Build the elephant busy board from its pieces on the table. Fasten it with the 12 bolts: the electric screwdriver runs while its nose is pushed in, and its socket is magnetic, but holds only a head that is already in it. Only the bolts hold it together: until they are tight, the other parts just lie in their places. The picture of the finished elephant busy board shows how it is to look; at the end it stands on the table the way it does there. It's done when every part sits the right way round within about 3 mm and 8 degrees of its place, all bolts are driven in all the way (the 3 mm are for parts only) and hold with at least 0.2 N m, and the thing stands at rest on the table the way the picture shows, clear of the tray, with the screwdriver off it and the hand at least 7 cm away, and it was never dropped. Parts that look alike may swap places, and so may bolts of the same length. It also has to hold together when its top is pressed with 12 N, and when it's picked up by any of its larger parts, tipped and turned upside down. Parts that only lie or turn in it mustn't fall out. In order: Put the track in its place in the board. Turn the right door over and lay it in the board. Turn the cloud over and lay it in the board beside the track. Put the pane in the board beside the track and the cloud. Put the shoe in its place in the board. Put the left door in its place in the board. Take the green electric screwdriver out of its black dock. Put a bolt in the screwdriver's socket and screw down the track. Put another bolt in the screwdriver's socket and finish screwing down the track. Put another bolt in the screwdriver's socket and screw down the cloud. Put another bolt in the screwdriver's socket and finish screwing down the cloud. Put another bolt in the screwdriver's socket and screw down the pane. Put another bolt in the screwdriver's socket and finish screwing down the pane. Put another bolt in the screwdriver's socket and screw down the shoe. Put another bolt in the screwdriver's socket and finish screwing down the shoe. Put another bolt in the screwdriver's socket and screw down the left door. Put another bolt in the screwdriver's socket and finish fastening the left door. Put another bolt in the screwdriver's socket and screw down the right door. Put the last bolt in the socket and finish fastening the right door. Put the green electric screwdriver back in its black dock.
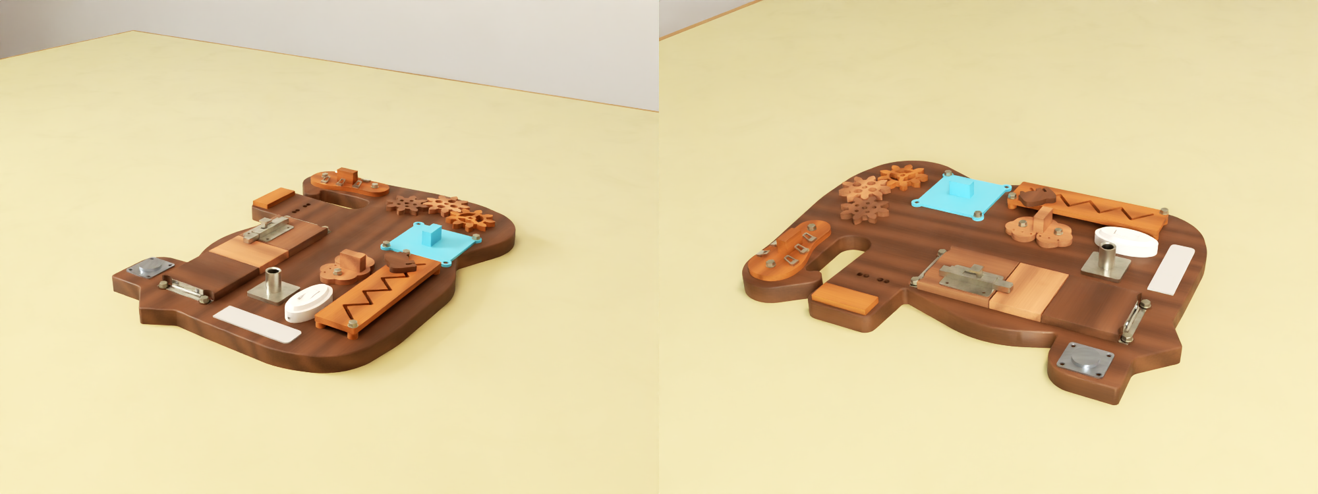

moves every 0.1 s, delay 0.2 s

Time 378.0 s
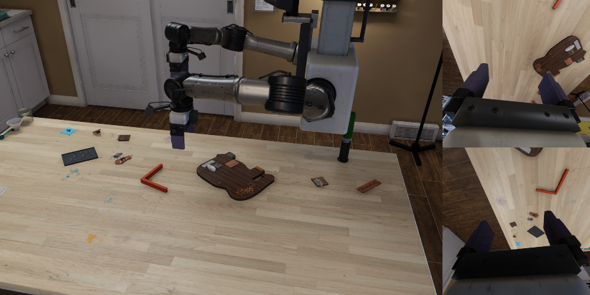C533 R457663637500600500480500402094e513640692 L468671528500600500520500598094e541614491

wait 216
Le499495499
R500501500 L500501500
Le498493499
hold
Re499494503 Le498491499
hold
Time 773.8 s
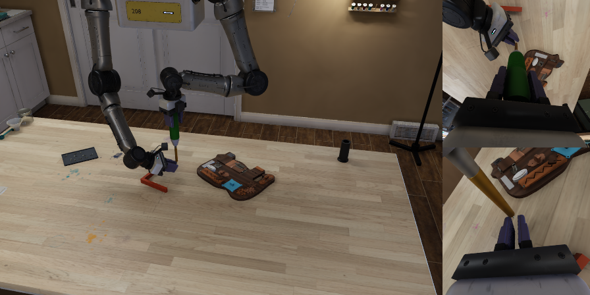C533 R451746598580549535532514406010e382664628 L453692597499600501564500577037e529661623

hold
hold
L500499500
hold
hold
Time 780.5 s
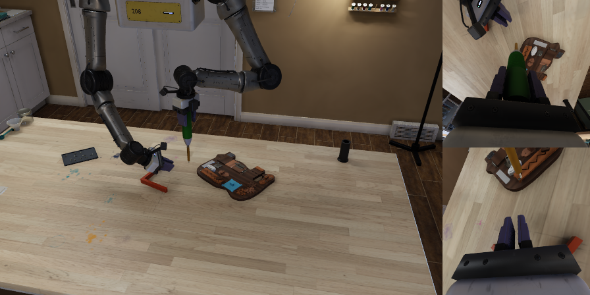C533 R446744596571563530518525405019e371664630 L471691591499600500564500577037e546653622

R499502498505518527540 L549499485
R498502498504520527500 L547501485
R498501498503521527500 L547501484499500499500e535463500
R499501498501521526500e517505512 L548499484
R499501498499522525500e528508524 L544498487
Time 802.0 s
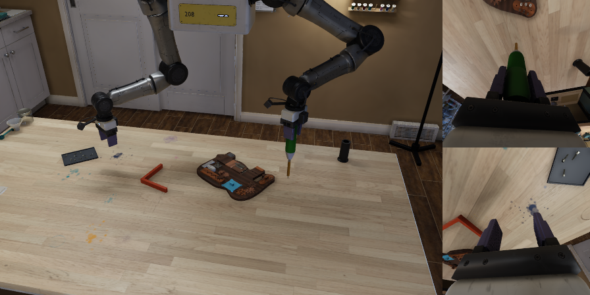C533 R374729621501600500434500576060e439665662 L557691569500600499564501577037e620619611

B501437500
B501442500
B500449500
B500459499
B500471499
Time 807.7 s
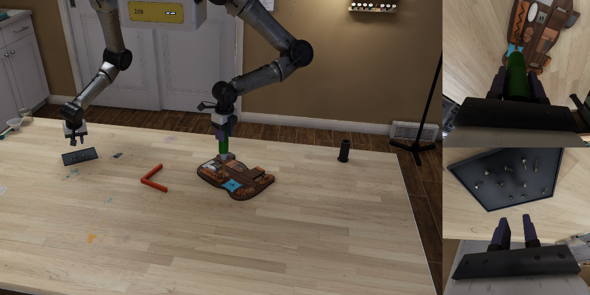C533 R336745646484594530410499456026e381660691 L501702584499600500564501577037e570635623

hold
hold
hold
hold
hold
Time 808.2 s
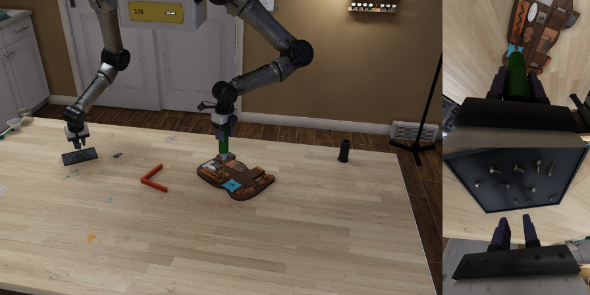C533 R336747647484594531412501452026e381660690 L501702584499600500564501577037e570635623

hold
hold
hold
hold
hold
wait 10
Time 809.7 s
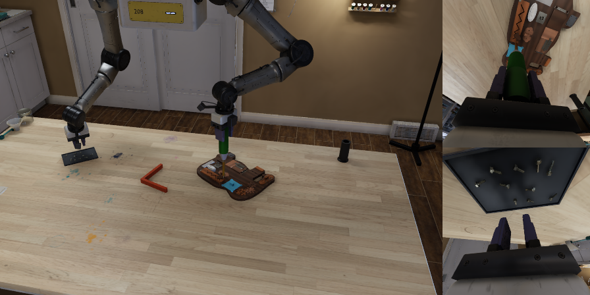C533 R336747647484594531412501452026e381660690 L501702584499600500564501577037e570635623

hold
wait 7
R500502499500502500483 L501500500
R500507498500507500500 L502503501
R499511498500510501500e498505489 L502505502
R500512499 L501504502
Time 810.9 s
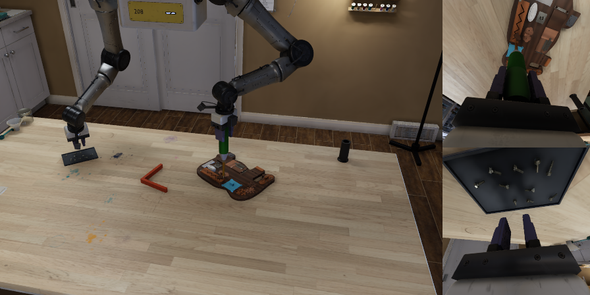C533 R336749647486594532410501456026e381661688 L501703584499600500564501577037e570635624

R500511500500502500500 L500502501
R501510499 L501501500
R500508499 L501501499
R500506500 L500501499
R500504500500500500492 L500501500
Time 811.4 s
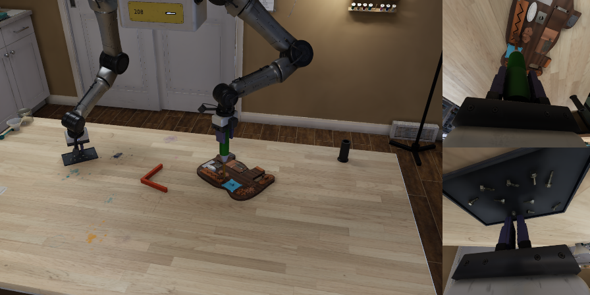C533 R336754646487594532408501461008e380662684 L502705585499600500564501577037e570635624

R500502499 L500501500
L500501500
hold
L500499499501500500500
hold
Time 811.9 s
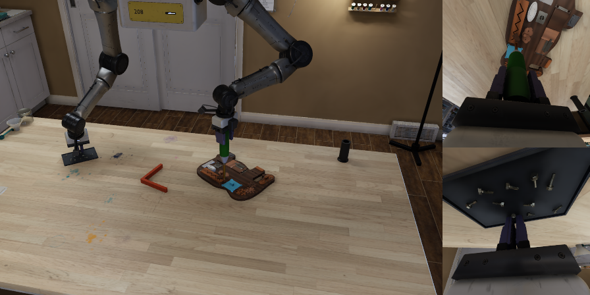C533 R335755646487594532408501461001e379663684 L502706585499600500564501577037e570636624

hold
hold
hold
hold
hold
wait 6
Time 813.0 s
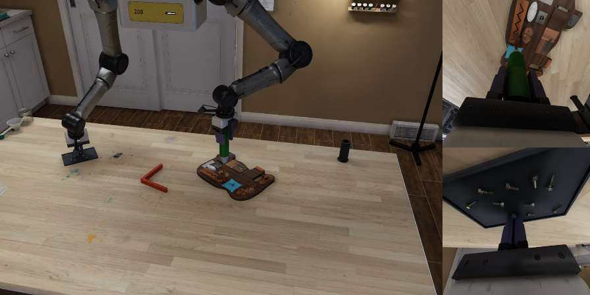C533 R335755646487594532408501461002e380663684 L502706584499600500564500577037e570636624

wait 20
R500500500 L500499501
R500496499 L501502501
R500489499500499499500 L501503501
R500482499500498498500 L500503501
R497479499501496495500 L500504501
R494478498502493490500
R491479494503488484500
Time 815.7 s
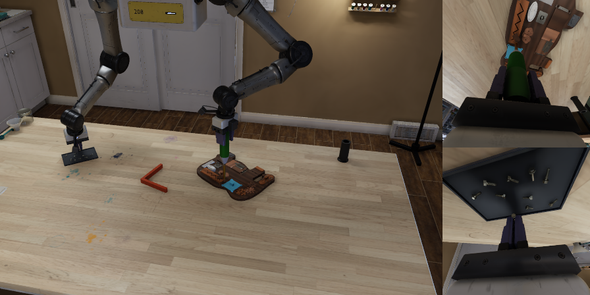C533 R335748646490594532409504459002e380661687 L502707585499600500564501577037e570636624

R491481492503484478500 L500503500
R496485489502482475500e465497492
R505489486500482474500
R518492484499483475500
R532495481498484477500
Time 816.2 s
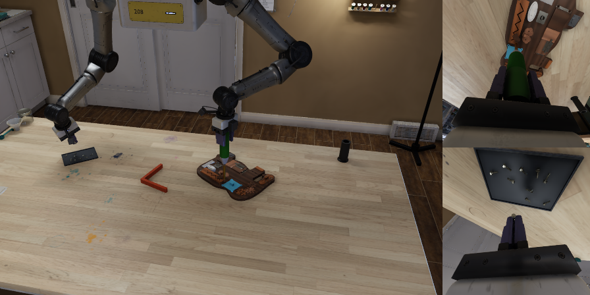C533 R333739641516592536432537437002e365660685 L502707584499600500564500577037e569636624

R542497479497485478500
R548499479496487479500
R550499479495488479500
R552499479494488479500 L500503501
R551499478494489480500
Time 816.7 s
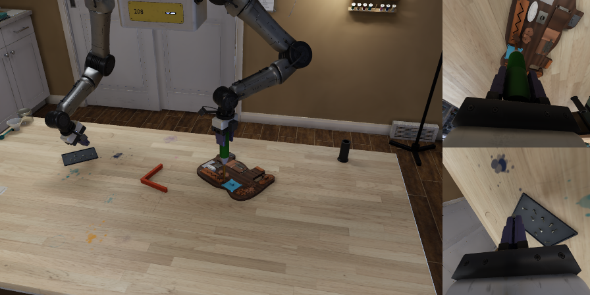C533 R355738630541583539470552420002e367663678 L502707584499600500564501577037e569636624

R551500478493490482500
R550501479493491483500
R550503481494493486500
R550504483495495488500 L500503501
R551504484495495489500
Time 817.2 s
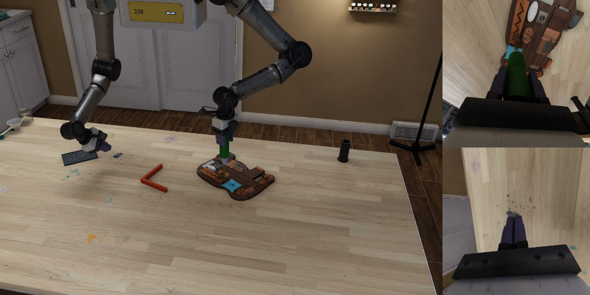C533 R382738619559571539501547412002e376666669 L502708584499600500564501577037e569636624

R551504484495496490500 L500503501
R550505483495496491500 L500503500
R550505483495496491500
R551505483494497491500
R551504483494497491500 L501503501
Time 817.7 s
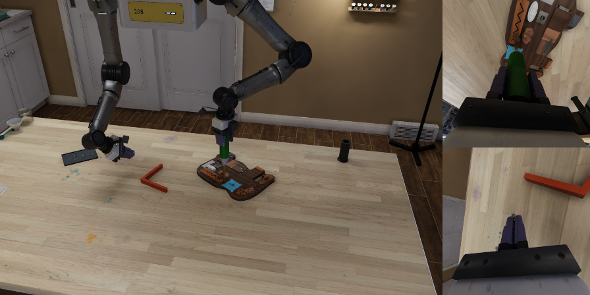C533 R409741611568562538516538409002e388667660 L502708584499600501564500577037e569636624

R550505485494497491500
R550505486494497491500
R551506486494497491500
R549506485494497492500e514496471
R542504485495498493500e506496472
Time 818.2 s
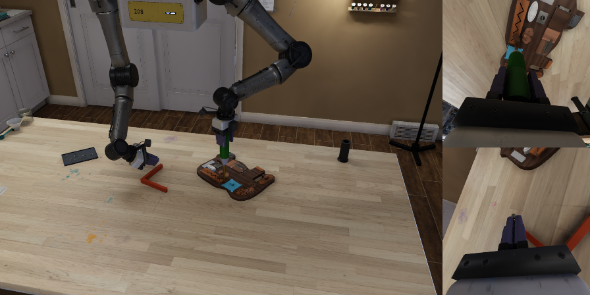C533 R436744603576554536527524407002e399666648 L502708584498600500564501577037e569636624

R532503489496499494500e500497476
R521503493497499496500 L500503501
R511502496498499497500e498498488
R505501498
hold
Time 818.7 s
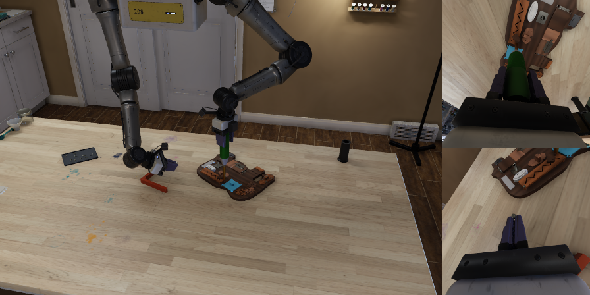C533 R452745598580549535532515406002e401664636 L502708584498600500564501577037e569636624

hold
hold
hold
hold
hold
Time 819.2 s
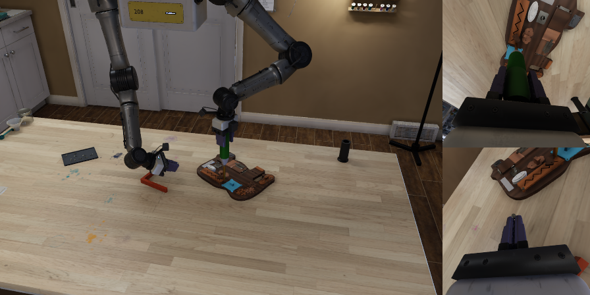C533 R452746597580548535532515406002e401664636 L502708584499600500564501577037e569636624

hold
hold
hold
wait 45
L500501501
L500499500
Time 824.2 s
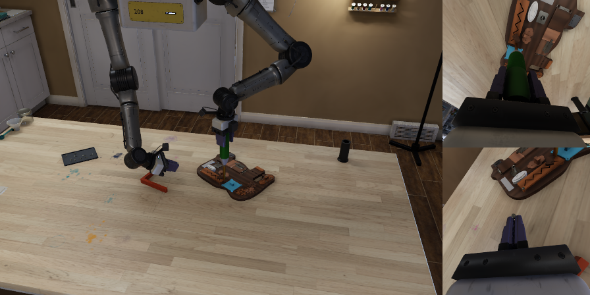C533 R452746598580548535532515406002e401664636 L502708584499600500564501577037e569636624

L500499495504500499500
L499500486510500498500
L497501479514500497500
L496503478515500496500
L496505478514500496500e477517477
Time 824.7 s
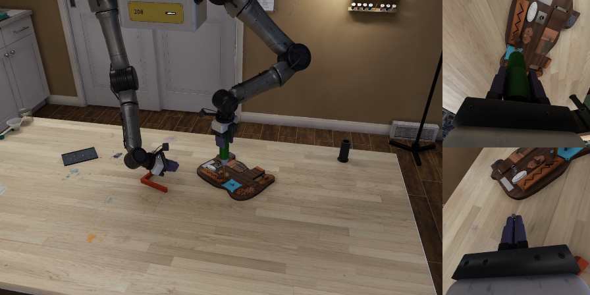C533 R452746597580548535532515406002e401665636 L501708579500599513564490576037e566639618

L496506478514500496500
R500500501 L495507479514500496500
L495508479514501496500
L495505484511500498500
L497499493505500499500
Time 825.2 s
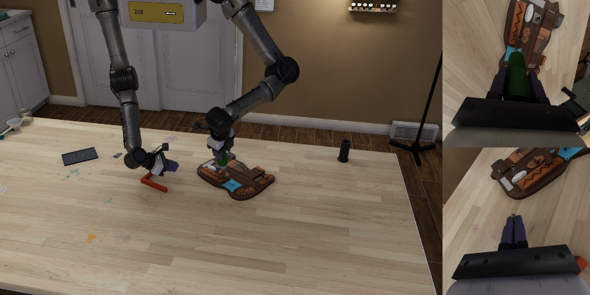C533 R452746597580548535532515406002e401665636 L499711567506592540563465570037e552647604

L499493499
L500490500
L500488502499498500500
L499486506497495499500
L498485513495489498500
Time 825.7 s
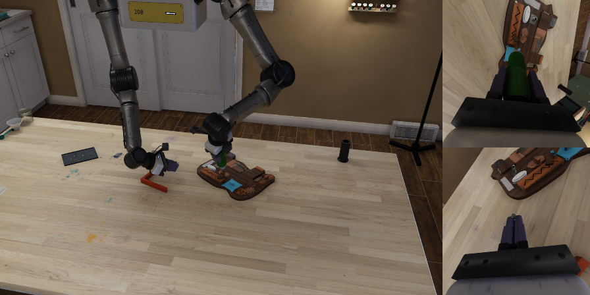C533 R452746598580548535532515406002e401665636 L498708566507590543562462569037e551647602

L496487520492483498500
L493491527490478498500
L491496533488473498500e511501544
L490499535487469499500
L489499537488468500500
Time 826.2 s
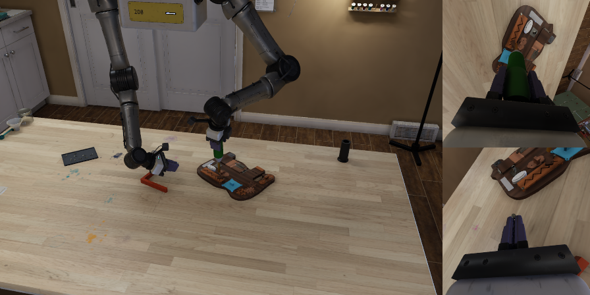C533 R452746598580548535532515406002e401665636 L495703577498596528534474590037e558646616

L490497536489468502500
L490496536489467504500
L490498535490468505500
L490499534492471505500e489493565
L492501529494476505500
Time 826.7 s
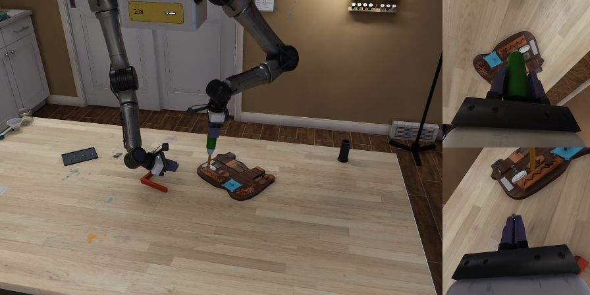C533 R452746598580548535532515406002e401664636 L489702596485599501477495597037e559644646

L496504522495482505500
L499506513497489503500
L500506506499495501500
L500504502
L500501500499500501500
